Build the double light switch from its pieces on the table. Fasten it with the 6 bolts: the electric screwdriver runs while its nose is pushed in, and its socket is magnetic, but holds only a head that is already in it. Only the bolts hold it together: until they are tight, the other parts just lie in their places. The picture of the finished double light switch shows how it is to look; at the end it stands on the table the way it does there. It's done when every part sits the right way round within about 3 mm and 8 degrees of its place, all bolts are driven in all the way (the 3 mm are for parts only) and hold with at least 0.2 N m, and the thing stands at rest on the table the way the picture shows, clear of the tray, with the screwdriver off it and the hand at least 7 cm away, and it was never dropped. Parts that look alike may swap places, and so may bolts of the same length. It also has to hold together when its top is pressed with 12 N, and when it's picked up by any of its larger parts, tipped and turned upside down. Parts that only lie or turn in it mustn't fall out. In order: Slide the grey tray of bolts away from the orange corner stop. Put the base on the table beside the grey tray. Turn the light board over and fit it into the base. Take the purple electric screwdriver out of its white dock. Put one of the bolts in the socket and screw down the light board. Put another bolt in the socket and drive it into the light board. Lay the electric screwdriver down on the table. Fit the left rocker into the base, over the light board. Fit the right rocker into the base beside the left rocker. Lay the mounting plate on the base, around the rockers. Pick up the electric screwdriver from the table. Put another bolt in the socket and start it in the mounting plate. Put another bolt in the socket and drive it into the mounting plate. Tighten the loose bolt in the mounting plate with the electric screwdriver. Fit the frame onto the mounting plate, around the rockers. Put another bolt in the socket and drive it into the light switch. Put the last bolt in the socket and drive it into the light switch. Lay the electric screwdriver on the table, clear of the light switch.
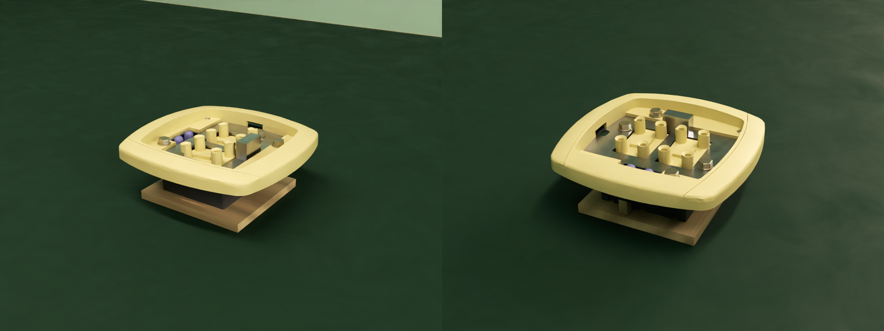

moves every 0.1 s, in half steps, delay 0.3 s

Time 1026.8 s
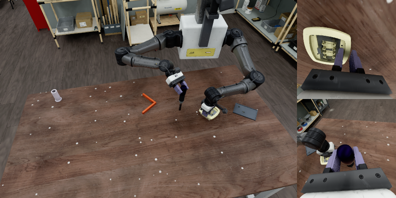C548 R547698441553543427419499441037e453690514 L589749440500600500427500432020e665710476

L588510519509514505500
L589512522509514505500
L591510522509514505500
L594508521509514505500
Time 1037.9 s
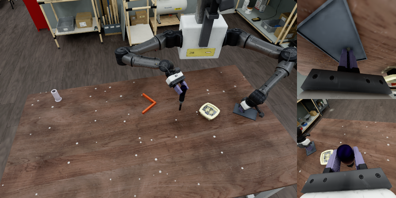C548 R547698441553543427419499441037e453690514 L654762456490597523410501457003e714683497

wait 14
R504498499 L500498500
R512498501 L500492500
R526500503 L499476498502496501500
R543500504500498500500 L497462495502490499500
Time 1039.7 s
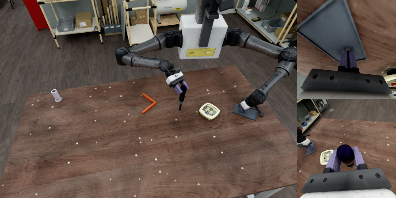C548 R548698441553543427419499441037e453690513 L654762456490597523410501457003e714683497

R555500504 L496454486505480497500
R563502506500498500500 L492454477508468494500
R567502507 L488464469511454491500e476476481
R567500507500496500500 L483474464514446489500
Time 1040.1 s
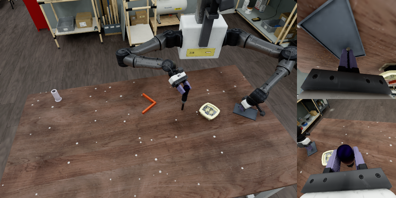C548 R555698441554543427420499440037e457690507 L654756456489597524412502452003e714680498

R566500509 L482484461516442488500
R566504509500498500500 L482494463518442487500
R566502509 L481498465518442487500e462498472
R567500507500498500500 L482498468518440487500
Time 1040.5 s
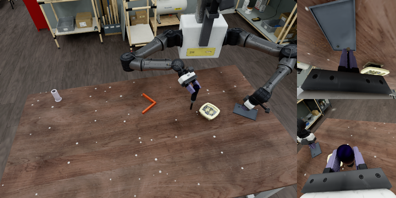C548 R569698443555543428421499439037e467691496 L651749448487595528436513425003e708677493

R569500506500496500500 L482498470518442487500
R569500508 L481500472521442485500e465502477
R568500509501498498500 L480502475521444485500
R566500509 L480502477523444486500
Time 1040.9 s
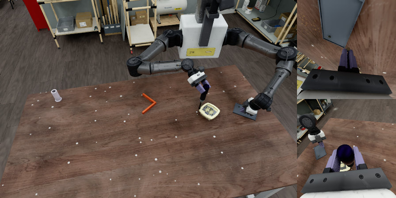C548 R584699444556543429422499438037e480693485 L647748440482592535477530408003e701677487

R567502507498498499500 L480502482525444484500e473524484
R567500507498496499500 L480500484526446483500
R567500507 L479500488526446483500
R564498508500498500500 L481496488528446483500e482522489
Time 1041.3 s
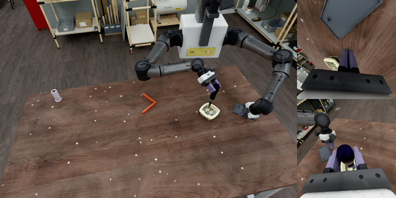C548 R599700446557543430423499436037e493694478 L644749435476588541521546414003e693680483

R562500508500498500500 L481498492530448482500
R556500508500498500500 L482498497532448482500e486524492
R542502506 L479498500533450480500
R524498503500498500500 L480494503535450481500e491518495
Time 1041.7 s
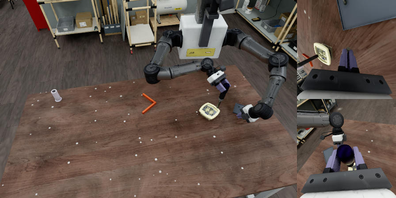C548 R613700448559543431424499435037e507693472 L640748432469582548558556441003e689684480

R510498501 L480492505535452481500e496524499
R504498501 L481494507537454480500
L485496510540454478500e498520499
R500498500 L484500512540456478500
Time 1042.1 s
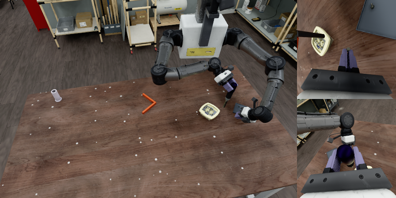C548 R621700448559543432425499434037e513694471 L636748433460573555583554488003e687689479

L483504514542458479500e503532503
L483508516544460479500e503538505
L485520516544462477500e502544507
L484526518542464477500
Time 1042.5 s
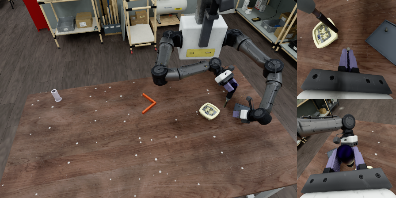C548 R622700449559543432425499434037e514694471 L633747436453565560588540526003e686694480

L481530522537470482500e505542510
L480524525529478486500e509542513
L478520525519486491500
L478510525507492496500e514520510
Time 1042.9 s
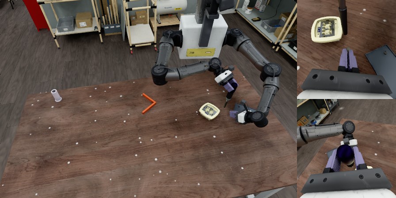C548 R622700449559543432425499434037e514694471 L629752440445553565580511559003e687702481

L482502520
L488500513500500500500
L494500505
hold
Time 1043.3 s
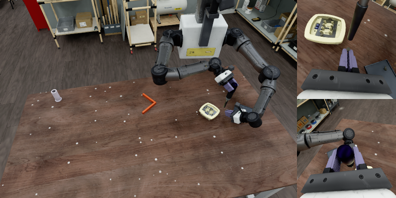C548 R622700449559543432425499434037e514693471 L625755446442549565574500567003e690707483

hold
hold
hold
hold
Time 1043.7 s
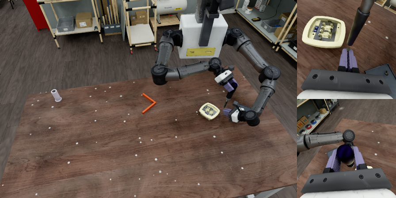C548 R622700449559543432425499434037e514694471 L624755447442549565575500567003e690707483

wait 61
L500498500
L498494501
L495492503
L494488505502500501500
L496486505
L497488503
L498492499
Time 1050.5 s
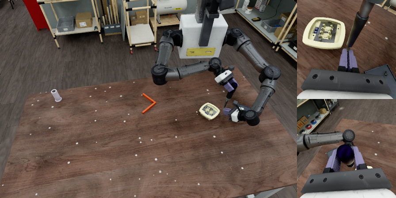C548 R622700449559543432425499434037e514693471 L623754448442549565575500567003e690707483

L498494499
L500494500499496502500
L500494500499484502500e528510517
L501494502502472501500
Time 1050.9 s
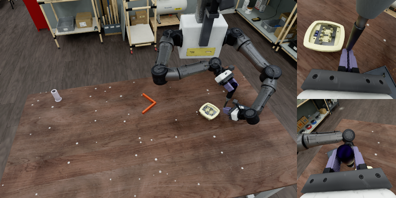C548 R622700449559543432425499434037e514693471 L623752449442548566575499567003e691706484

L503496503502468501500
L504494499499466502500
L503496497501466502500
L502496499501468502500
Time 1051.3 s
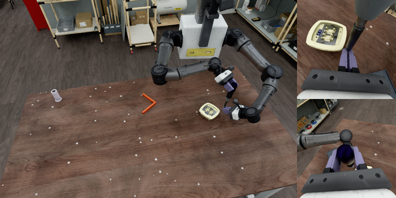C548 R621700449560543432425499434037e513693471 L622752449433548557564499577003e698708488

L501496498500468500500
L498496499500468500500
L499496502499468502500
L499496502499466502500
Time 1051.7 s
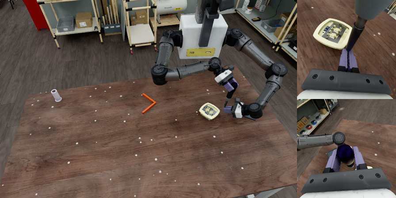C548 R621700449560543432425499434037e513694471 L623752450421548538543500590003e707708494

L501496502501466502500
L503498503502468501500
L504498501500468500500
L502498501499468502500
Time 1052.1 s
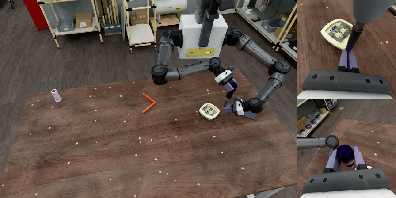C548 R621700449559543432425499434037e513693471 L622751450414548517519500598003e714708501

L502500499499468502500
L501498498500468500500
L500498500500468500500
L500498500500474500500
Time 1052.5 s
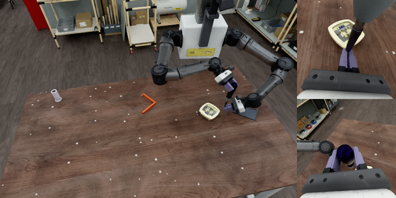C548 R622700449559543432425499434037e513694471 L622751451412548496495500600003e720706506

L500498500500492500500
L500498500499506502500
L500498500499512502500
L500498500500510500500
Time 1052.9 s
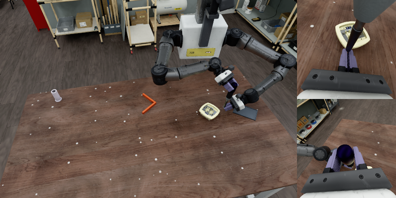C548 R622700449559543432425499434037e514694471 L622751451415548478475500597003e722701507

hold
hold
hold
hold
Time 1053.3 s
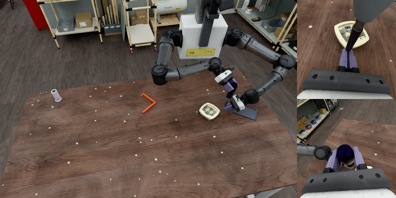C548 R622700449559543432425499434037e514694471 L622751451414548484481500598003e721704507

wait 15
L501498498499500502515
L501498498499500502509
hold
hold
hold
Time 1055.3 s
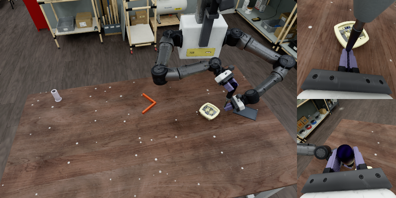C548 R622700449559543432425499434037e514694471 L622751451414548484482500598003e721704507

hold
R496496499
R490496499
R479496500 L502502501
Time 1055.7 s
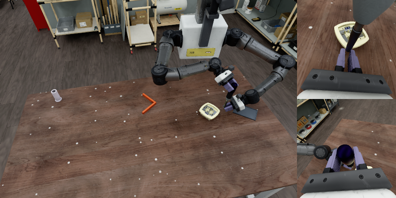C548 R622700449559543432425499434037e514694471 L622751451413547484482500598012e721704507

R465496506
R451496517 L503498505
R439500530 L504496509501502498500
R437504536 L506488523501506498500
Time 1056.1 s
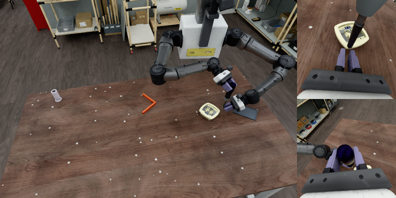C548 R617700449559543432425499434037e509694472 L622751451413547484481500598012e721704507

R444508534 L506474550500512500500
R462512524 L507466562500516500500e524474526
R482514511 L505472554501514498500
R496512501 L503482534501510498500
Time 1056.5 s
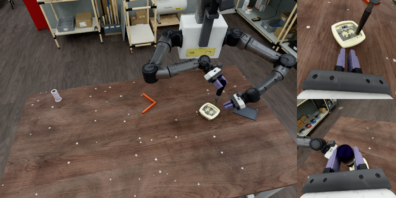C548 R604701456559543432425499434037e497694476 L623748457413548488486500599012e724702510

L500492515
L499496504
hold
hold
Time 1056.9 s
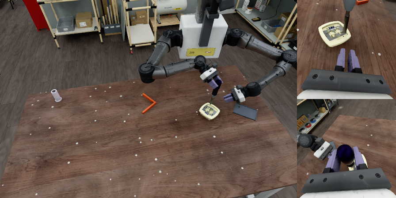C548 R602703458559543432425499434037e494696477 L624744465413549494493500600012e727698513

hold
hold
hold
hold
hold
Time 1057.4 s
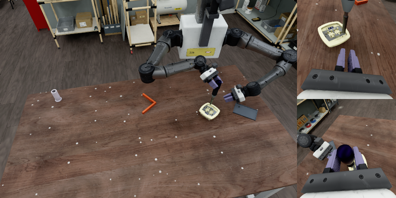C548 R602703458559543432425499434037e494696477 L624744465413549494493500600012e727698513

hold
hold
hold
hold
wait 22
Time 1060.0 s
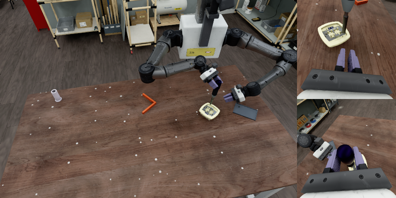C548 R602703458559543432425499434037e494696477 L624744465413549494493500600012e727698513

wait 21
R500502500
R501504498
R499508498
R498512499
R498512499
R500508500
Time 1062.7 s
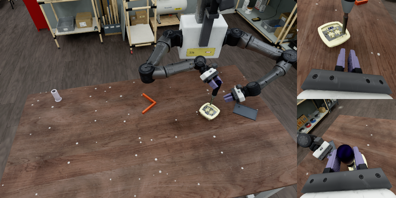C548 R602704457559543432425499434037e494697478 L624744465413549494493500600012e727698513

R500506500
R500504500
R500502500
R500502500
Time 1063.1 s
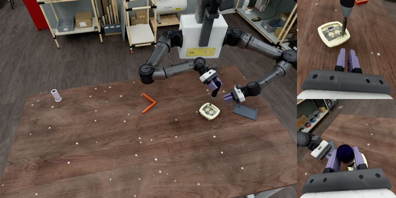C548 R602706457559543432425499434037e494698478 L624744465413549494493500600012e727698513

hold
hold
hold
hold
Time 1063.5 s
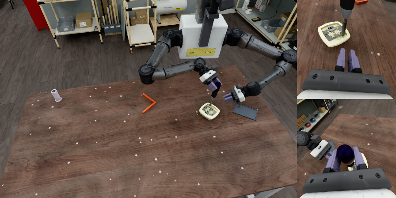C548 R602707457559543432425499434037e494699478 L624744465413549494493500600012e727698513

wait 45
L497500497499500502488
L482502491499500504500
L464504481500500508500
R499500498 L442504469499500512500
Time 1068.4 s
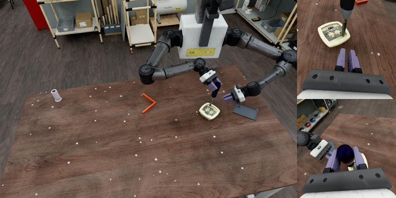C548 R602707457559543432425499434037e494699478 L624744465413548494493500600012e727699513

L430506461498500514500
R500502500 L424506459500500515500
L432508463500498515500
L451510475499498510500
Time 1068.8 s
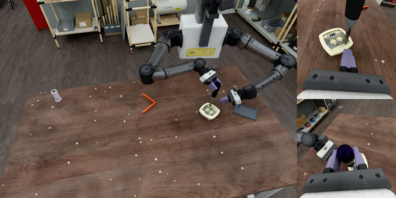C548 R602708457559543432425499434037e494699478 L612745459409541494494500600000e719705505

R500500500 L475512486
R500502500 L492512493
L499514498
L500510500
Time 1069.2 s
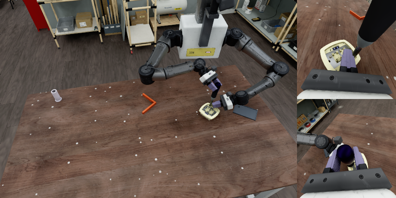C548 R602708457559543432425499434037e494699478 L601747453406534494493499600000e711713499

R500500500 L500508500499500502500
R500504500
R499508502
R499512502
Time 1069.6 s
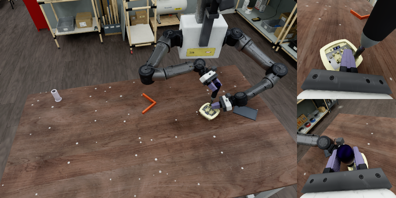C548 R602708457559543432425499434037e494699478 L601749453406534494493500600000e710714499

R500512500
hold
hold
hold
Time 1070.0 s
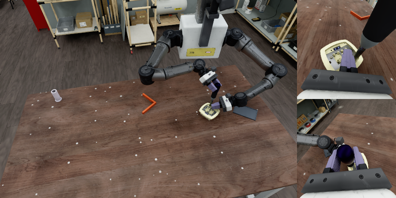C548 R602709457560543432425499434037e493700478 L601749453406533494493500600000e710715499

R501508502
hold
R500508500
hold
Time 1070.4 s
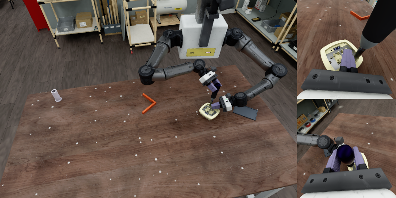C548 R602709457559543432425499434037e494700478 L601749453406533493493500600000e710715499

hold
hold
hold
hold
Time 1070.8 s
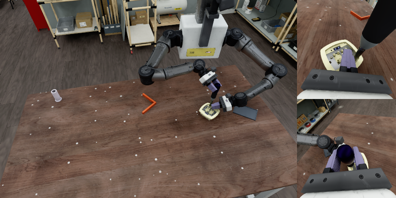C548 R602710457560543432425499434037e493701478 L601749453406533493493500600000e710715499

hold
R500508500
hold
hold
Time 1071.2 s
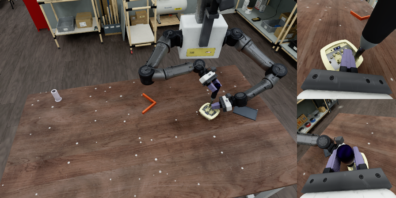C548 R602710457560543432425499434037e493701478 L601749453406533493493500600000e710715499

hold
hold
hold
hold
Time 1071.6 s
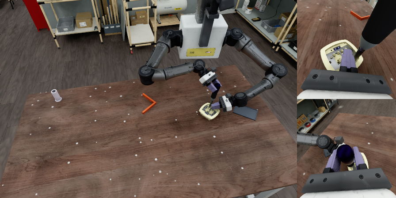C548 R602710457560543432425499434037e493701478 L601749453406533493493500600000e710715499

R500508500
hold
hold
hold
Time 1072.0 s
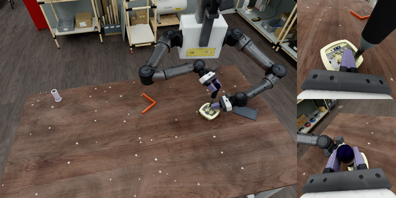C548 R602710457560543432425499434037e493701478 L601749453406533493493500600000e710715499

hold
R500508500
hold
hold
